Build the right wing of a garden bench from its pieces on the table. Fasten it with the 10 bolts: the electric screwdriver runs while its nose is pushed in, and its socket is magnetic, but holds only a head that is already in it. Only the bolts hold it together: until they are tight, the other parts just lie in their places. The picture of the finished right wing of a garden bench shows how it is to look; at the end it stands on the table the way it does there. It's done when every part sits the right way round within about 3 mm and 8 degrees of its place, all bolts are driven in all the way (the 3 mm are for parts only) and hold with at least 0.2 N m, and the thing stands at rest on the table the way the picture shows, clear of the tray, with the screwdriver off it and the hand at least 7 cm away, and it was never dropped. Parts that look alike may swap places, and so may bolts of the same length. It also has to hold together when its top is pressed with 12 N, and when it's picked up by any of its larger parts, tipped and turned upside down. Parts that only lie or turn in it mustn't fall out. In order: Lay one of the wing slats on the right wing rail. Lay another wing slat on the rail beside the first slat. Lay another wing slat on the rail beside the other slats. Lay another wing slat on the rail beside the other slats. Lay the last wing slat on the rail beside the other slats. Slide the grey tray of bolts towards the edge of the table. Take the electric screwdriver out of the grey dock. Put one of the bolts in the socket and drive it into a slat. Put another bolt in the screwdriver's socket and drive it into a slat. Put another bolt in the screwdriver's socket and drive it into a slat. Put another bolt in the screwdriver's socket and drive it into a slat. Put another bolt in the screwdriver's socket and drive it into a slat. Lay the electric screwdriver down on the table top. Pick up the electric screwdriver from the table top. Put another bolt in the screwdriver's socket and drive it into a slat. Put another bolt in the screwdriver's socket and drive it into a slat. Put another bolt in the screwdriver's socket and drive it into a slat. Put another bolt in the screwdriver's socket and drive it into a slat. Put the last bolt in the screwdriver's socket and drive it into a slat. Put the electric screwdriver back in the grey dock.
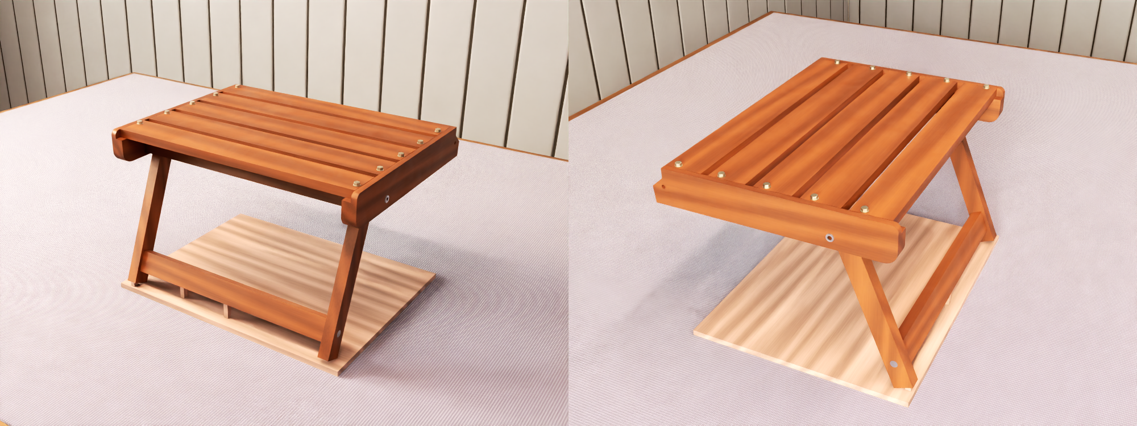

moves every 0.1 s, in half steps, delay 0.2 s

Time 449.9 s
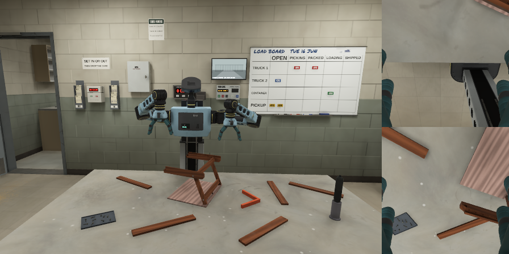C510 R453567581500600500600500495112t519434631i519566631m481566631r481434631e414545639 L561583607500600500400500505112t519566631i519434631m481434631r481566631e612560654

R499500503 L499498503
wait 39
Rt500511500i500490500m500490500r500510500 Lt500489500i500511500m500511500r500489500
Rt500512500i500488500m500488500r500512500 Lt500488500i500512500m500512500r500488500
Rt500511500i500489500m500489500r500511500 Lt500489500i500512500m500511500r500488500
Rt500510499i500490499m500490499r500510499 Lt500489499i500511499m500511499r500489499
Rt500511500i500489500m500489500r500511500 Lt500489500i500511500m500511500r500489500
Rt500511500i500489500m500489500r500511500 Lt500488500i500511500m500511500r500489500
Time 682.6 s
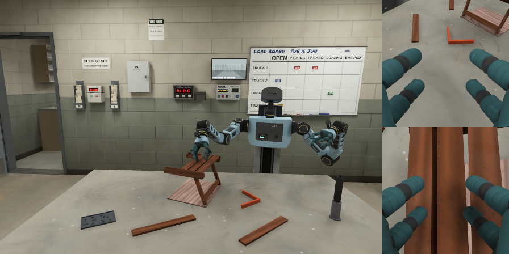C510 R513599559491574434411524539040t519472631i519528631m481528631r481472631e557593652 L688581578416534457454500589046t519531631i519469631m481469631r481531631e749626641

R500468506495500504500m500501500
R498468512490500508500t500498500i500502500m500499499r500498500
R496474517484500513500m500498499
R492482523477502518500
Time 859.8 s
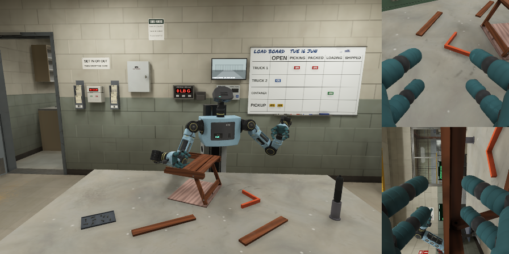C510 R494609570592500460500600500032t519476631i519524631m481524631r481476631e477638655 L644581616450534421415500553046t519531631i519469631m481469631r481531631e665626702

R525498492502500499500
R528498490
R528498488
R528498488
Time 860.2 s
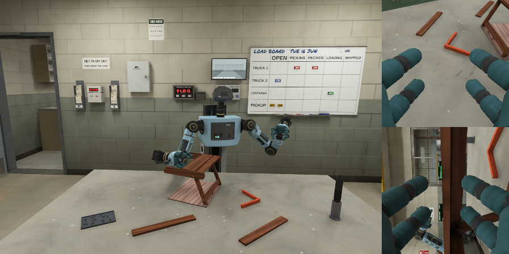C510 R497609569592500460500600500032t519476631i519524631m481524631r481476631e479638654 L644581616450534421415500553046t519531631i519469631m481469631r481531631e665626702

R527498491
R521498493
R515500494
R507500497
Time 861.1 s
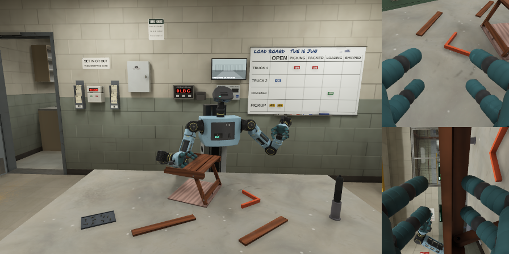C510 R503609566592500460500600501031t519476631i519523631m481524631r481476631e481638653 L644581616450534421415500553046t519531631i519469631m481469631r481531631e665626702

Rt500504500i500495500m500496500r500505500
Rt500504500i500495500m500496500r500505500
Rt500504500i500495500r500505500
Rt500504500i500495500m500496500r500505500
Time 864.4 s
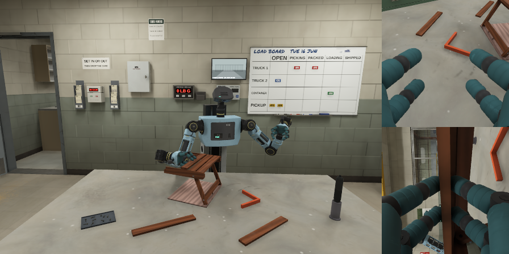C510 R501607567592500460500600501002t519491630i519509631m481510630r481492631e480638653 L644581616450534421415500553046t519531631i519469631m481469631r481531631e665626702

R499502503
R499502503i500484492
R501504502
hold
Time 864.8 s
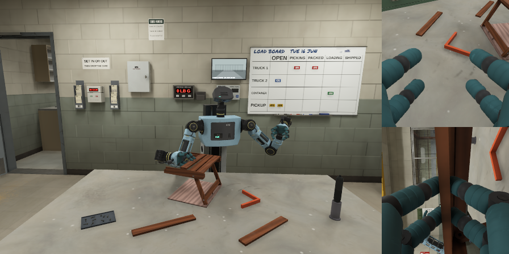C510 R501608567592500460500600501000t519493629i519507630m481508629r481495630e480638654 L644581616450534421415500553046t519531631i519469631m481469631r481531631e665626702

Rt500509496m500486493
Rr500517491
hold
R498498501i500483491
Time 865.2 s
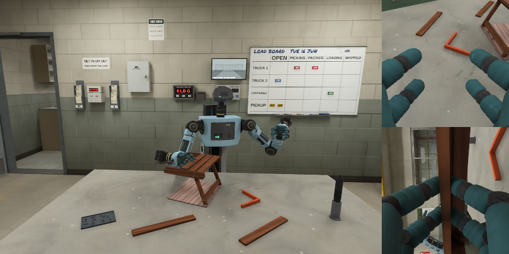C510 R501609567592500460501600501000t518493629i519507630m481508629r481494630e480638654 L644581616450534421415500553046t519531631i519469631m481469631r481531631e665626702

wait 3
Rt500504498i500492496m500493497r500507496
Rt500499500i500501500m500501500r500498500
Rt500496500i500505500m500504500r500495500
Rt500490501i500510501m500510501r500489501
Rt500484501i500517500m500517501r500484501
Rt500487501i500514500m500513501
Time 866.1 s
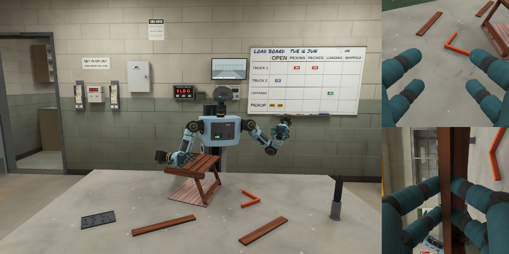C510 R501609567592500460501600501003t518491629i519510630m481511630r481491630e480638654 L644581616450534421415500553046t519531631i519469631m481469631r481531631e665626702

Ri500509500m500508501
Ri500503500
hold
hold
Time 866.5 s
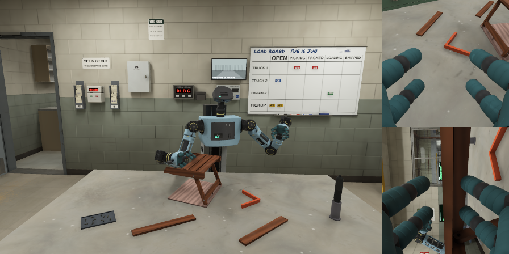C510 R501608567592500460500600501031t518476631i519524631m481524631r481477631e480638654 L644581616450534421415500553046t519531631i519469631m481469631r481531631e665626702

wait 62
R499500503
R495500504
R490500506
R482500510
R473500513
R466498516
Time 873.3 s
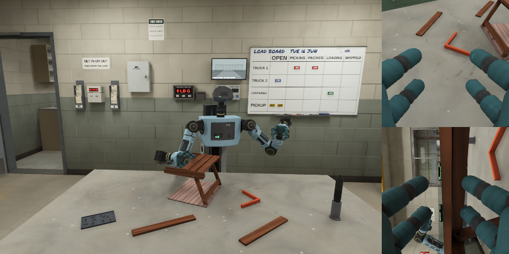C510 R500609568592500460500600501032t518476631i519524631m481524631r481476631e480638654 L644581616450534421415500553046t519531631i519469631m481469631r481531631e665626702

R460494519t500498500i500502500m500502500r500498500
R456488520
R455478521499500503500t500495500i500505500m500505500r500495500
R451468518497502503500
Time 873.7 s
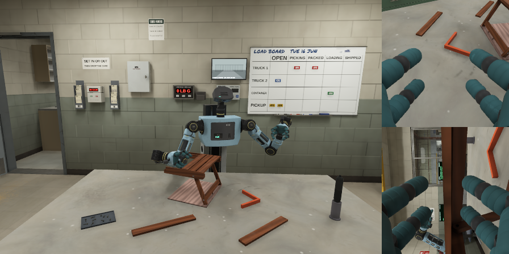C510 R493608570592500460501600500034t518475631i519525631m481525631r481475631e477637655 L644581616450534421415500553046t519531631i519469631m481469631r481531631e665626702

R453462511492508508500t500495500i500505500m500505500r500495500e480488493
R454460504488514512500
R459466495483520516500
R465472489478524520500
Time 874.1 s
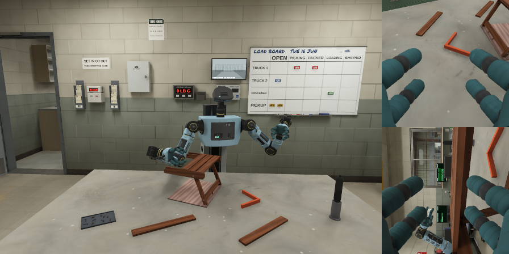C510 R485603572590502456496600497044t518470631i519530631m481530631r481471631e473636654 L644581616450534421415500553046t519531631i519469631m481469631r481531631e665626702

R469480483475526523500r500499500
R470482480473528524500
R472484479474528526500
R472484479476528525500
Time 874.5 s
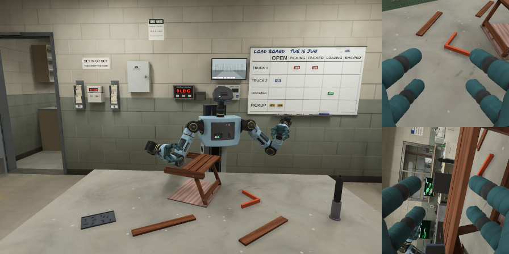C510 R479598569582506443482597485045t518469631i519531631m481531631r481469631e471635655 L644581616450534421415500553046t519531631i519469631m481469631r481531631e665626702

R472484479477528527500
R472484479477528529500
R472484479479528533500
R472484479481528532500
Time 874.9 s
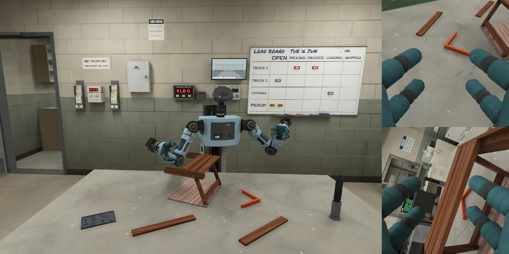C510 R475596566572509431466591477045t518469631i519531631m481531631r481469631e471635655 L644581616450534421415500553046t519531631i519469631m481469631r481531631e665626702

R471482477481528532500
R471484477483528533500
R471484477484528535500
R472484479484526535500
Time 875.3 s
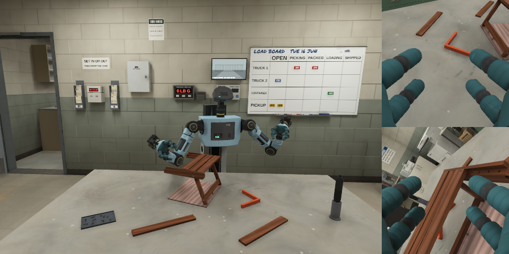C510 R469593561556514418443578474045t518469631i519531631m481531631r481469631e470635656 L644581616450534421415500553046t519531631i519469631m481469631r481531631e665626702

R472484479487526536500
R472484479489526537500
R474484478489526537500
R474484478489526537500
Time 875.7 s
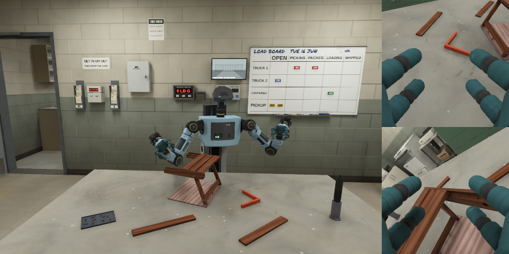C510 R464591556539517409424562479045t518469631i519531631m481531631r481469631e468634656 L644581616450534421415500553046t519531631i519469631m481469631r481531631e665626702

R471484477492526538500
R471484477495526539500
R471484477496524538500
R473484477496524538500
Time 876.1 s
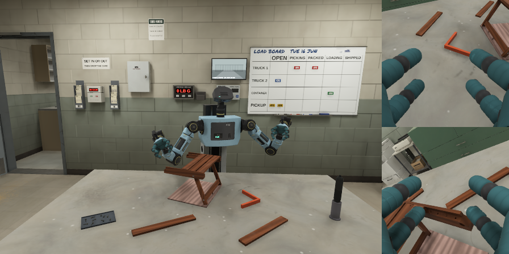C510 R459588552521519404410542489045t518469631i519531631m481531631r481469631e465632656 L644581616450534421415500553046t519531631i519469631m481469631r481531631e665626702

R474484478499524539500
R474484478501524539500
R474484480502524536500
R477486481501520534500
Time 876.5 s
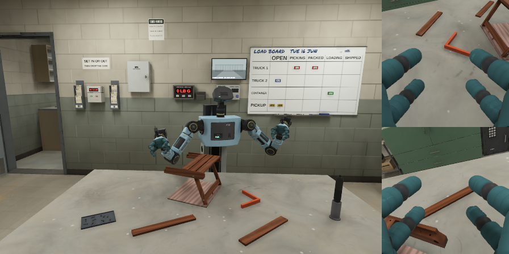C510 R454586548502521402402520502045t518469631i519531631m481531631r481469631e462629654 L644581616450534421415500553046t519531631i519469631m481469631r481531631e665626702

R481490486501516528500
R485492491500512520500
R491494495499508513500
R495496498
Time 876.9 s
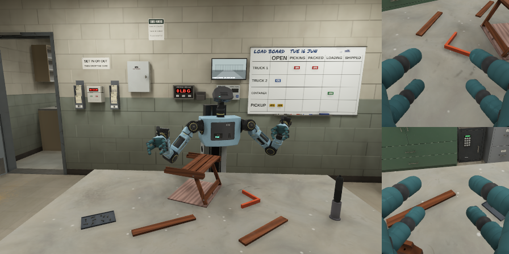C510 R450584545488521403401503513045t518469631i519531631m481531631r481469631e460626652 L644581616450534421415500553046t519531631i519469631m481469631r481531631e665626702

hold
hold
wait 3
B500501500
B501506498
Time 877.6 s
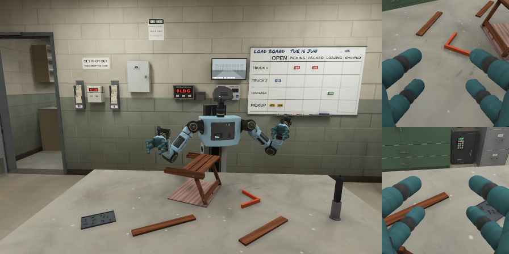C510 R449584544486521403401500514045t518469631i519531631m481531631r481469631e460626652 L644581616450534421415500553046t519531631i519469631m481469631r481531631e665626702

B502515494
B503525489
B505535486
B507543483
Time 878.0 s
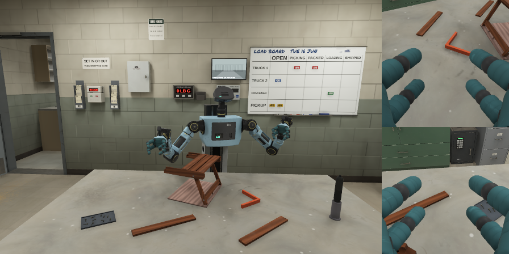C510 R452584546484521403401500516045t518469631i519531631m481531631r481469631e465626654 L648581615449534421416500555046t519531631i519469631m481469631r481531631e671626700

B508550479
B508557477
B509562475
B510564474
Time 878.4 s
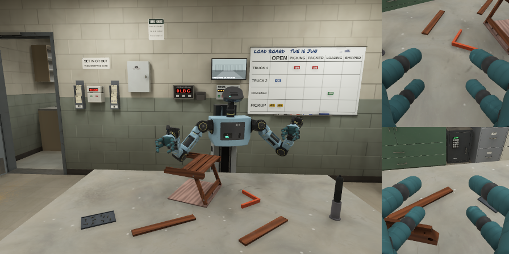C510 R462584553479521404402500521045t518469631i519531631m481531631r481469631e478626659 L662581611444534424419500559046t519531631i519469631m481469631r481531631e686626696

B510566473
B510567473
B510565473
B510562475
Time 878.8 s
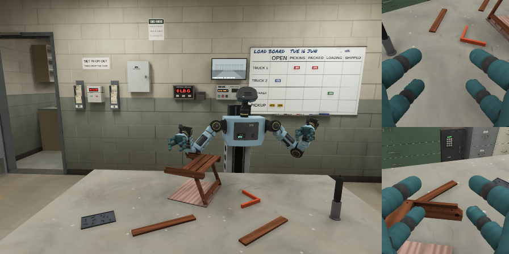C510 R481584563471521407405500530045t518469631i519531631m481531631r481469631e509626668 L685581604438534430425500566046t519531631i519469631m481469631r481531631e720626685

B509558477
B507552479
B506544481
B505536485
